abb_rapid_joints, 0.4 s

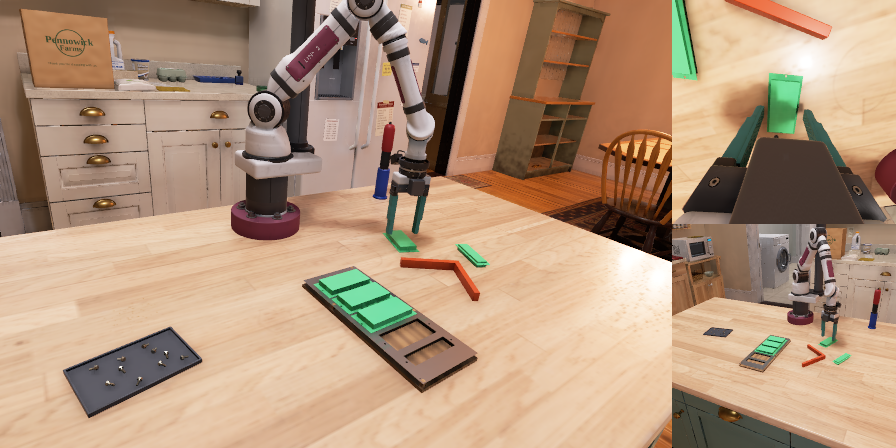R joints -48 33 121 -8 30 61, 228 252 43, 0 -1 -100, -35 -94 1, 58. Camera 863 -447 431, -73 56 -39, 58 81 9
MoveAbsJ [-48.2,33.3,120.7,-8.3,29.8,61.5], vmax, fine, tool0;
g_MoveTo 57.8;

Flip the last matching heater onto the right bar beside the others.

MoveAbsJ [-48.6,34.3,120.7,-8.3,28.7,62.4], vmax, fine, tool0;
g_MoveTo 67.8;
